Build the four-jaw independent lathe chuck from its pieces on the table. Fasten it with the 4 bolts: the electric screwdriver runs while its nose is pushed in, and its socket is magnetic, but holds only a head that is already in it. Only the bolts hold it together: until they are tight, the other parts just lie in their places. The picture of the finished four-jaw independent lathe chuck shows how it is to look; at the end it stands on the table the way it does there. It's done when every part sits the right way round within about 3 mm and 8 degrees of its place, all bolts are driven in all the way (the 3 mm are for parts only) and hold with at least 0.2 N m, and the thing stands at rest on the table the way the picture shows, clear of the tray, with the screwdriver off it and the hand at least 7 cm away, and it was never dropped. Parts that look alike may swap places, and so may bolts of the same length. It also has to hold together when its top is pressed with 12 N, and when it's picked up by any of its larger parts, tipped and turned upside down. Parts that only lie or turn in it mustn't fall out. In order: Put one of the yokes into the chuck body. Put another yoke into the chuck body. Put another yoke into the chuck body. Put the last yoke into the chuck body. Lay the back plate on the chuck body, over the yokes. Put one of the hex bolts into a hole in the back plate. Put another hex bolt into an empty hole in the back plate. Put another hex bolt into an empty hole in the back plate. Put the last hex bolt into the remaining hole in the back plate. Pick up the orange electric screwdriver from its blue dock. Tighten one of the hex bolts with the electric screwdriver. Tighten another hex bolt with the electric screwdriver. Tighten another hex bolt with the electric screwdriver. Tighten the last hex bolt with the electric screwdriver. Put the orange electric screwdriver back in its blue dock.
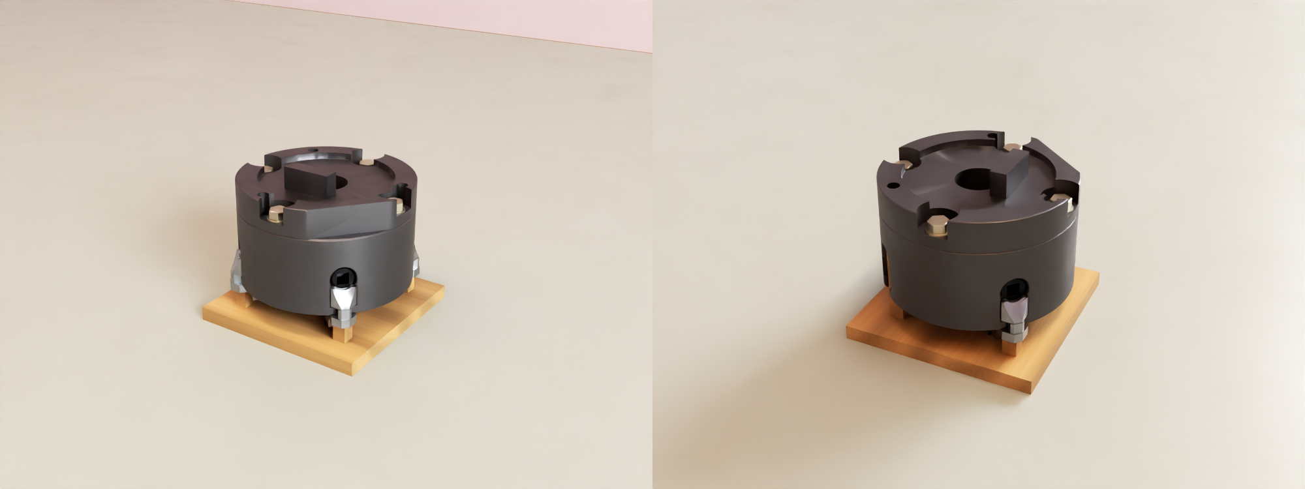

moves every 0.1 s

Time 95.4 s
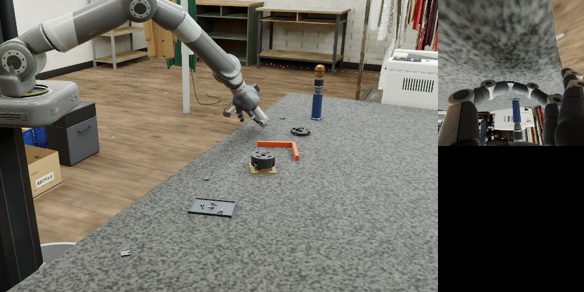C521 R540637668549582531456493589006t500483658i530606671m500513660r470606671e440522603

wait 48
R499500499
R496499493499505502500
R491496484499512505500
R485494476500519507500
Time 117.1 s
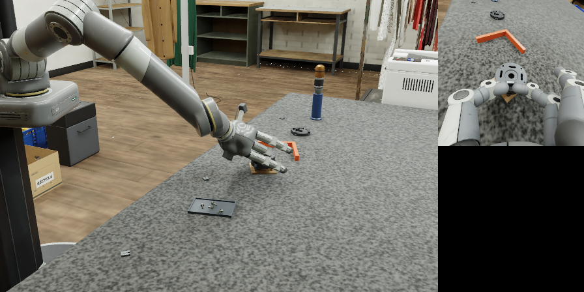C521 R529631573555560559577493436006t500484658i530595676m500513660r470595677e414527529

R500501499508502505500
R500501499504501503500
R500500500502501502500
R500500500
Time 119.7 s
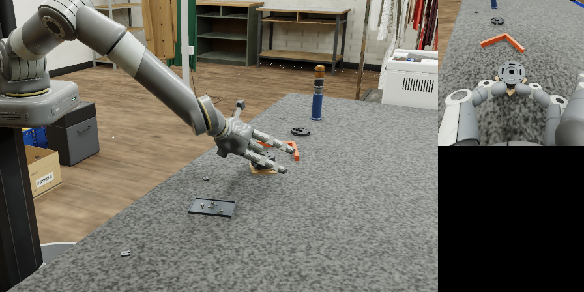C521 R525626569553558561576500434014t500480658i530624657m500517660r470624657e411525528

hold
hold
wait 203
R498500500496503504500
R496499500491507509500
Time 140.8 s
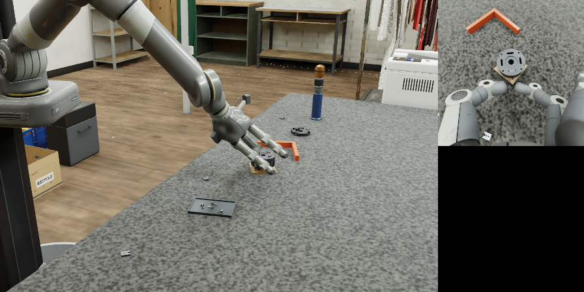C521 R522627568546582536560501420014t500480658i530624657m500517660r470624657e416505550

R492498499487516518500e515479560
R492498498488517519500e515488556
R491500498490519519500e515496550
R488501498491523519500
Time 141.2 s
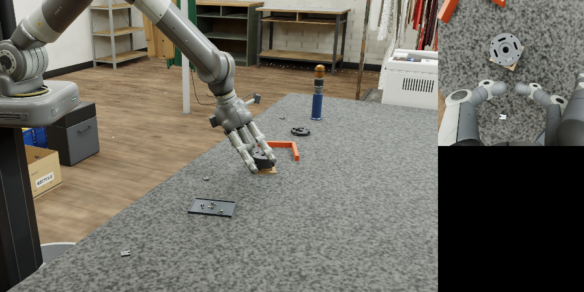C521 R518627567530594515541502409014t500480658i530624657m500517660r470624657e422500572

R486501496493528518500
R484502497496531516500
R482503496498532513500
R481502495499532509500e505504515
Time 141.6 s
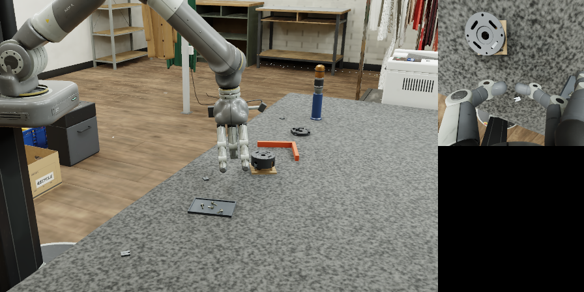C521 R511628566509600501498501400014t500480658i530624657m500517660r470624657e427502588

R480502495500533507500
R479502494502533508500
R480502494504533510500
R482501494506531512500
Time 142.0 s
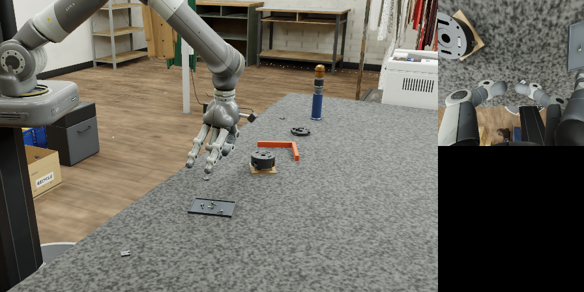C521 R501629563495600503443499418014t500480658i530624657m500517660r470624657e428503590

R484501494509527513500
R487502494512524514500
R488503493515523515500
R488504493518522514500
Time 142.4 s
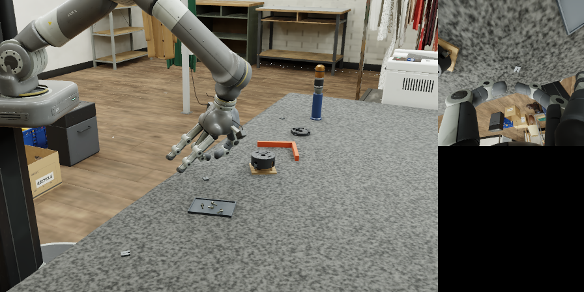C521 R494629561479595525416496446014t500480658i530624657m500517660r470624657e433512582

R489505494520520513500
R492507495517515509500
R496510497511508505500
R497508499505503502500
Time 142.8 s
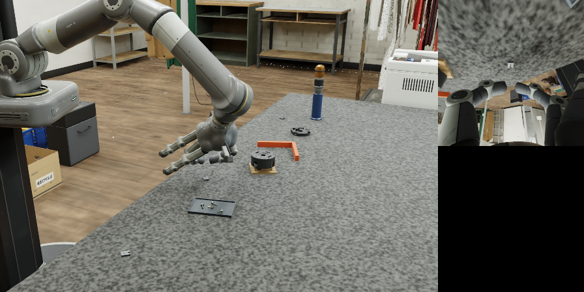C521 R490632559475583550406493466014t500480658i530624657m500517660r470624657e436522569

R498504499502501500500
hold
R500500500
hold
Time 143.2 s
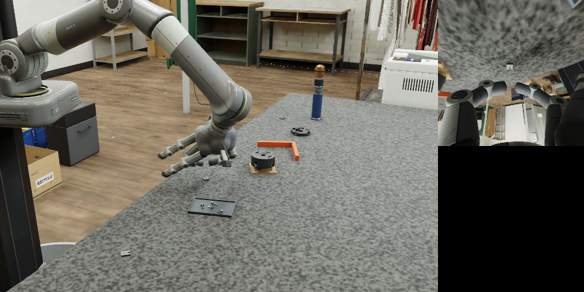C521 R490633559476582552406493466014t500480658i530624657m500517660r470624657e436523568

hold
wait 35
R500502500
R500507500
R499513499500499501500
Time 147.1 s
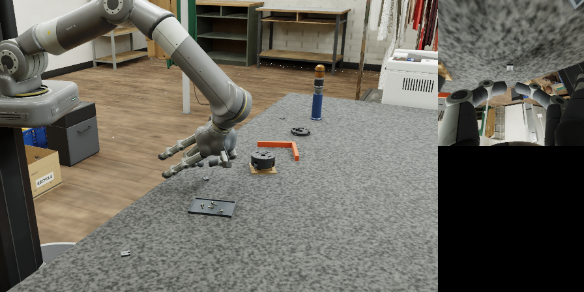C521 R490634559476582552406493466014t500480658i530624657m500517660r470624657e437524568

R499519499
R500521500500499500500
R500517500
R500511500
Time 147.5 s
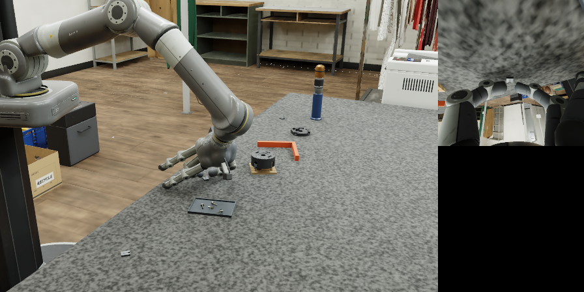C521 R490643559474581552407493465014t500480658i530624657m500517660r470624657e439530567

R500506500
R500503499
R500502499
hold
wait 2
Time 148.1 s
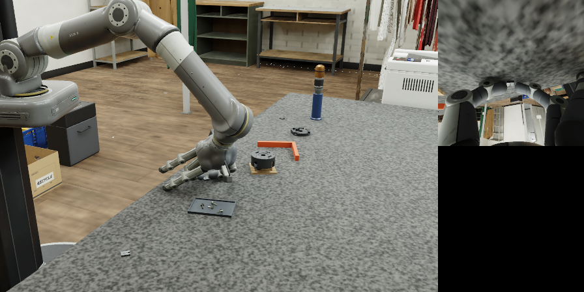C521 R490644559474582551407492465014t500480658i530625656m500517660r470624657e440531567

hold
hold
Ri500499502
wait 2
Ri500498502
Ri500497502
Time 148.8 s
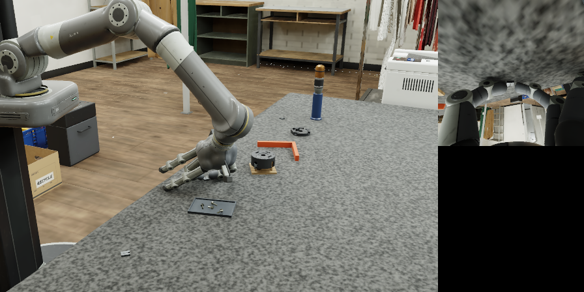C521 R490644559474582551407492465014t500480658i530625657m500517660r470624657e440531567

hold
Ri500499501
hold
hold
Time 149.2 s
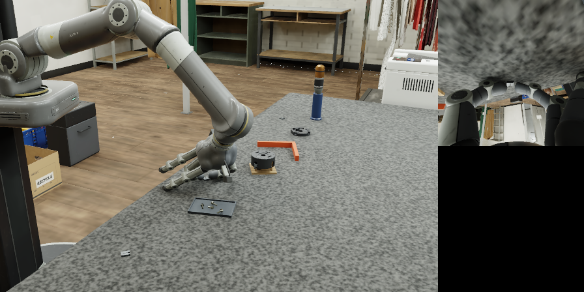C521 R490644559474582551407492465014t500480658i530625656m500517660r470624657e439531567

Ri500499500
Ri500501499
Ri500500499
Ri500501499
Ri500499500
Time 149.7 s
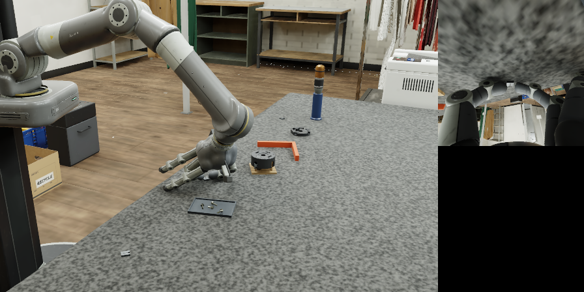C521 R490644559474582551407492465014t500480658i530624658m500517660r470624657e440531567

Ri500501499
Ri500502498
Ri500502498
Ri500502497
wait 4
Ri500502497
Ri500502496
Ri500503496
Ri500504495
Ri500505494
Ri500506493
Ri500506492
Rt500499501i500507491
Ri500508490
Ri500507491
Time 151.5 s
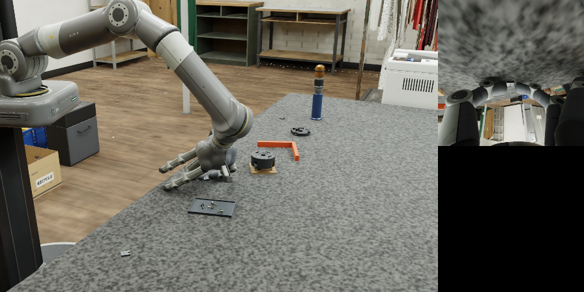C521 R490644559474582551407492465013t500481658i530626655m500517660r470624657e439531567

hold
Ri500501499
Ri500499501
Rt500502501i500497503m500497500
Rt500504501m500495500
Rt500505500i500498502m500495500
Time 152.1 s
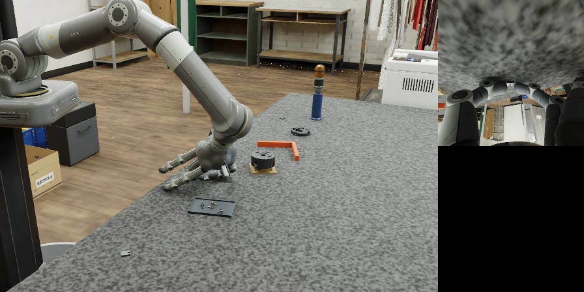C521 R490644559474582552407493465012t500481658i530626655m500516660r470624657e439531567

Rt500505500m500494500
Rt500504500m500494500
Rt500500499i500498502m500496498r500499501
Rt500501498i500494505m500495496r500494506
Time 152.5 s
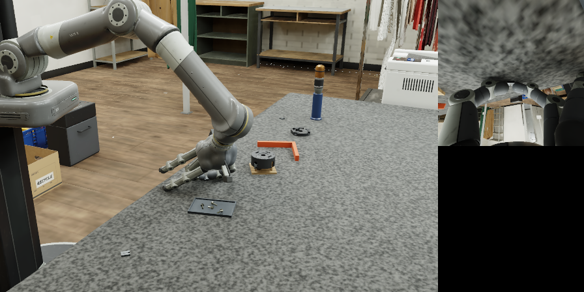C521 R490644559474582551407493465006t500483658i530626656m500513662r470624657e439531567

Ri500492507r500493506
Ri500491507r500492506
Ri500493506r500493506
Ri500493506r500492506
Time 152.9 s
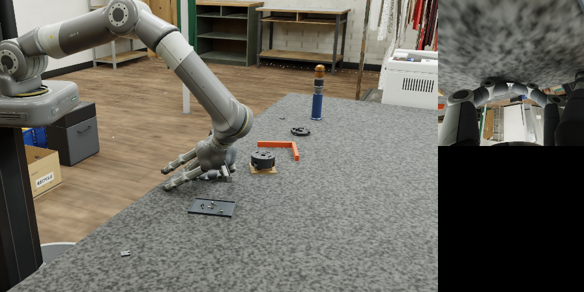C521 R490644559474582551407492465006t500483658i530624657m500512660r470615665e440531567

R500496501i500493506m500497498r500493505
R500489501r500497502
R501485501i500492506r500498501
R500484500i500492506r500498501
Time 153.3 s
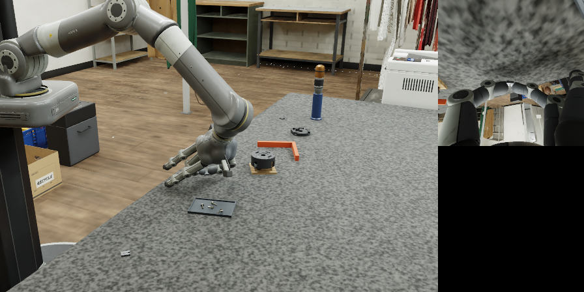C521 R490640559474582551407493465006t500483658i530617663m500512660r470610669e439528568

R500489499i500492506
Ri500493505r500497501
Rr500497501
Ri500498501
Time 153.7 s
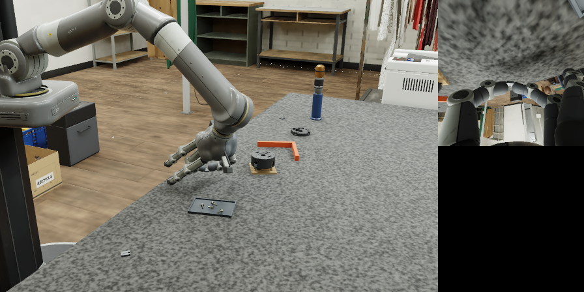C521 R490637559474582552407493465006t500483658i530608670m500512660r470605671e438527568

hold
Ri500499500
Ri500498501
Ri500498501
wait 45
R502499502497496498500
R506498504493491496500
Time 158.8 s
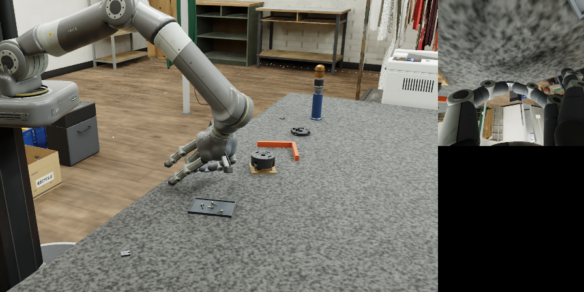C521 R490637559474583550407493463006t500483658i530606671m500512660r470605671e438526569

R509496506488485494500t500503499m500496498
R512495507485481491500
R513494508485479490500
R513493508486479490500
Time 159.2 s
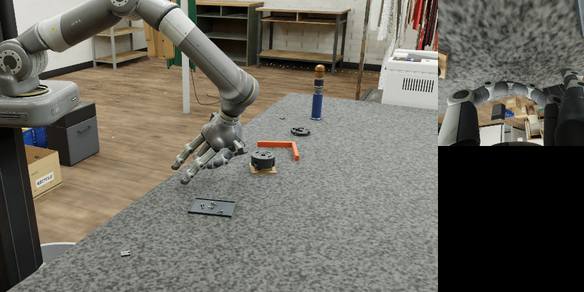C521 R495636561475593525420494440006t500483658i530606671m500512660r470605671e437519581

R514494508488478489500
R514494508491476489500
R515493508493475489500e491484512
R517493507495474490500
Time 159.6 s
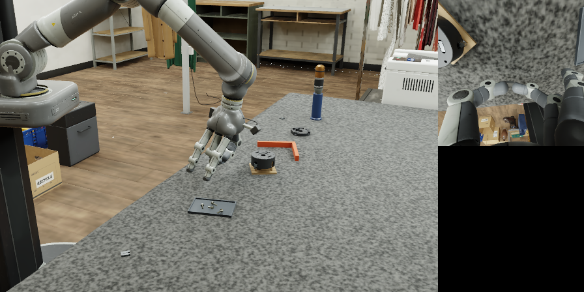C521 R501634564484599506442496419006t500483658i530606671m500512660r470605671e434511590

R518493508497473492500
R519494509498471493500
R518494508499471495500
R517493508499473497500
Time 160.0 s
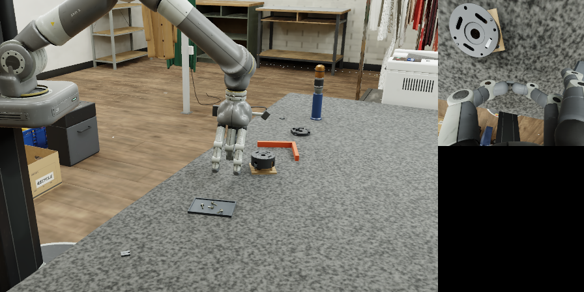C521 R510630568496600497487496401006t500483658i530606671m500512660r470605671e432508591

R517494509498473497500
R518493510498472496500
R517493509498472495500
R517493506498473493500
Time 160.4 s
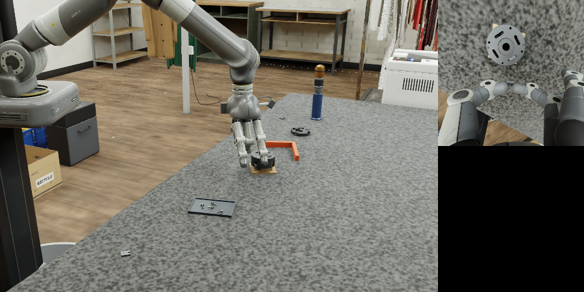C521 R518627572504600494530493405006t500483658i530606671m500512660r470605671e432508591

R516494506498474491500
R515494506499474489500
R514495506501475487500
R513495505503476487500
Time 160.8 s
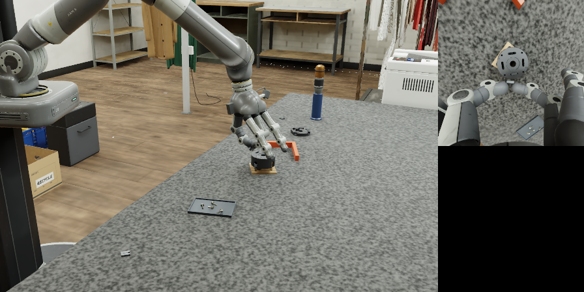C521 R526625575522598497564484425006t500483658i530606671m500512660r470605671e428504586

R512496504504478486500
R511498503505479486500
R508501502505484489500
R505505500504491493500
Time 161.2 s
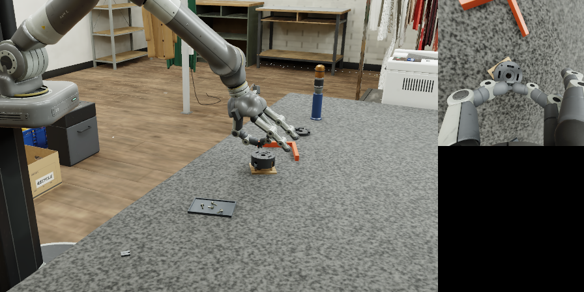C521 R531624577538592512580473447006t500483658i530606671m500512660r470605671e424503571

R502506501503496497500
hold
hold
hold
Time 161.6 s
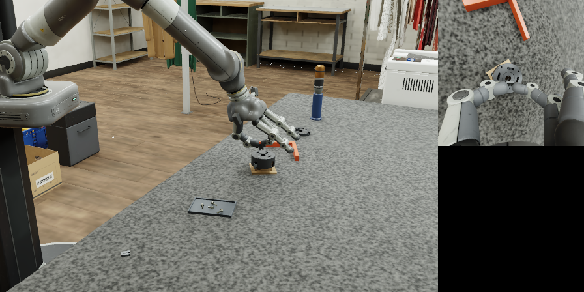C521 R532625577540590515581472449006t500483658i530606671m500512660r470605671e424504567

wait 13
Rt500503498
hold
hold
hold
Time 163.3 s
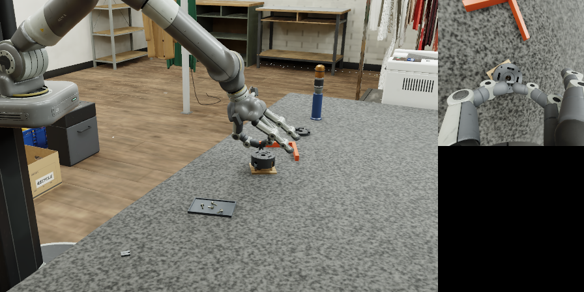C521 R532625577540590515581472449006t500483658i530606671m500512660r470605671e424504567

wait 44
R501500501t500504498m500495498
R505502505t500505497i500496502m500493496r500497502
R509504510i500493504m500492496r500495503
R512506514t500506497i500492504r500494504
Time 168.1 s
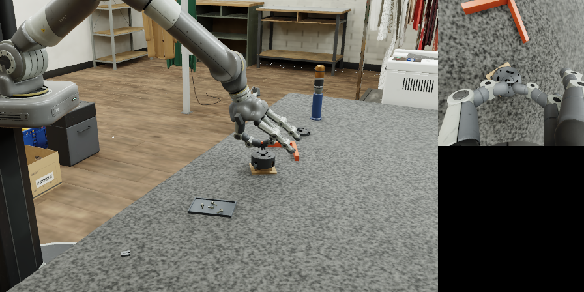C521 R533626578540590515581472449006t500483658i530604672m500513661r470604671e426506568

R512506513i500493503r500493504
R507505508500499500500i500495502
R503504503r500496502
R502503502501500498500
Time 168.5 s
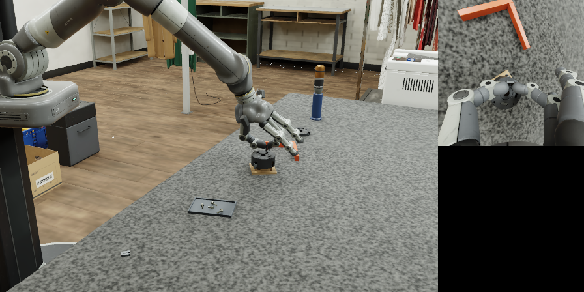C521 R538629583540590516582473449006t500483658i530596675m500513661r470596676e429509571

R502503502503500497500i500499501
R499504500507500494500m500491495r500499500
R498503498512500490500
R497503497514500487500
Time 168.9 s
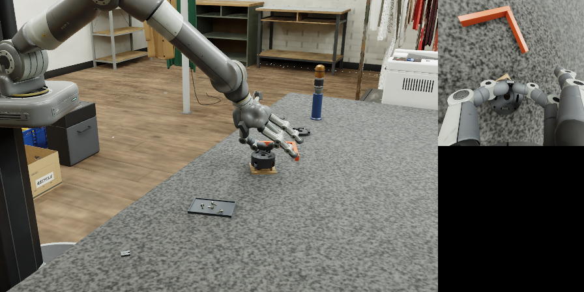C521 R538630584548584524579471446006t500483658i530595676m500513661r470595676e426512560

R498502498514499487500
R498502498512498490500t500505497
R498502498510498492500
R499501499506499495500
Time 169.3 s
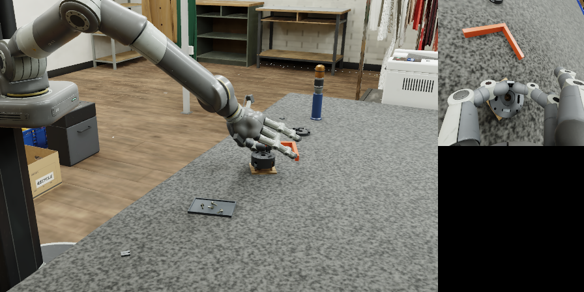C521 R537630583558572537576468443006t500484658i530595676m500513661r470595676e419523537

hold
hold
hold
R500501500
